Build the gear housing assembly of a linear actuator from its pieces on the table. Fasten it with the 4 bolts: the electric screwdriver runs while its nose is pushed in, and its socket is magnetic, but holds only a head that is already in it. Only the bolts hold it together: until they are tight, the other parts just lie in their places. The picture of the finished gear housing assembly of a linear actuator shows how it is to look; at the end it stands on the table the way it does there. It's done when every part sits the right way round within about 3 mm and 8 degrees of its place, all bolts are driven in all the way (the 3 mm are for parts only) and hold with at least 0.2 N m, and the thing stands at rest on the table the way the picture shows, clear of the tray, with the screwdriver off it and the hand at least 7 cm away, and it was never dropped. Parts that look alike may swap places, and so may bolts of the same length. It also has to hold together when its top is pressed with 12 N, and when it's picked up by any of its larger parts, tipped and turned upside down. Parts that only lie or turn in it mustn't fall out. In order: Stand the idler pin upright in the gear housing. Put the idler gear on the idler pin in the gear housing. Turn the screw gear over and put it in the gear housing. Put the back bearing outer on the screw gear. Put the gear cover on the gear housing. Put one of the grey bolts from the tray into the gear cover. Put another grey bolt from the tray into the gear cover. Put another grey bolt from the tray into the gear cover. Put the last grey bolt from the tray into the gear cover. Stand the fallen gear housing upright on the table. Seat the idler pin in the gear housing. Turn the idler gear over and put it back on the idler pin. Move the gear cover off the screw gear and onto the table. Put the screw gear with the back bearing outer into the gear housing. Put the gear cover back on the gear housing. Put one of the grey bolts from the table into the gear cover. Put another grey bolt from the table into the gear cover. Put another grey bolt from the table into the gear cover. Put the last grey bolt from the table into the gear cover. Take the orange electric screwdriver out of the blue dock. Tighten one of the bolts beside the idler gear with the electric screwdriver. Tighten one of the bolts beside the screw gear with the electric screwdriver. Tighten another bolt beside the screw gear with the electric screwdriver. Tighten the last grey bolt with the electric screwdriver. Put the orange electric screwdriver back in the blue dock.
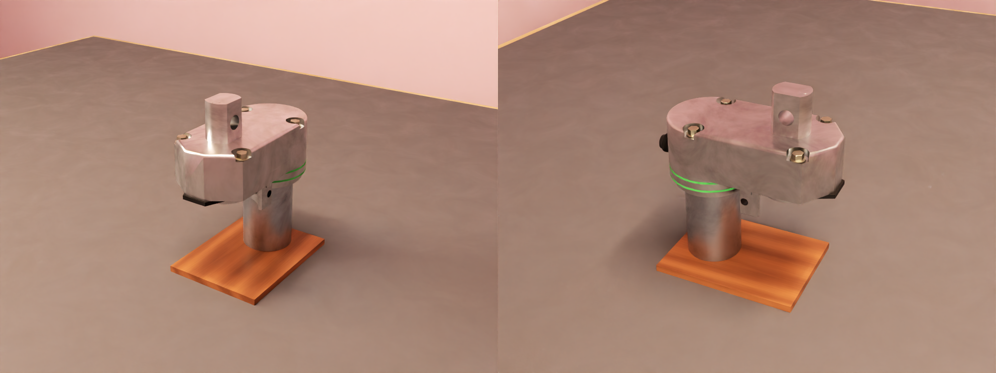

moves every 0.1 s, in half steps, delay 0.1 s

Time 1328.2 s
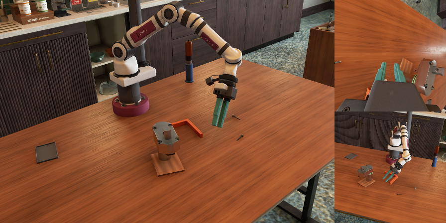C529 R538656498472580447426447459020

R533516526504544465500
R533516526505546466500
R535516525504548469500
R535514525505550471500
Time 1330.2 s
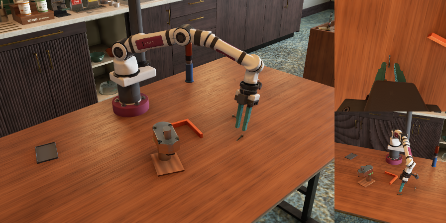C529 R562672517484598486430499572020

hold
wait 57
R500500500500500500493
R502508499500498500500
R502518499500496500500
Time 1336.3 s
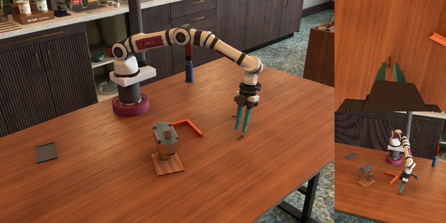C529 R562674517485598486430499572020

R501526497500496500504
R501528494500496500500
R500526496
R501520497
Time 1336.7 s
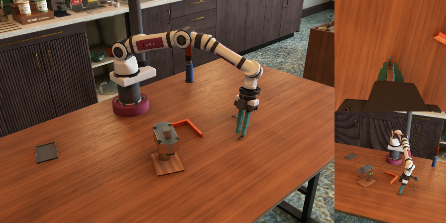C529 R562678517485598486429499570013

R499514498
R499508498
R500506500
R500504500
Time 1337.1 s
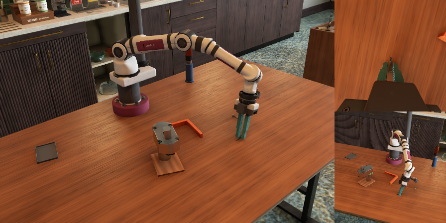C529 R562682516485598486428499570013

R500502500
R500500500500500500487
R500500500
hold
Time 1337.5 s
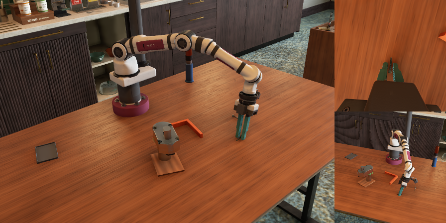C529 R562682516485598486428499570013

hold
hold
hold
hold
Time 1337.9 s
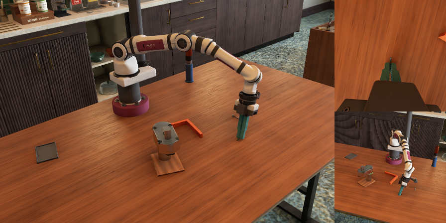C529 R562682516485598486428499570004

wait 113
R500492500
R499480498
R503462493501500497500
R507446489501502494500
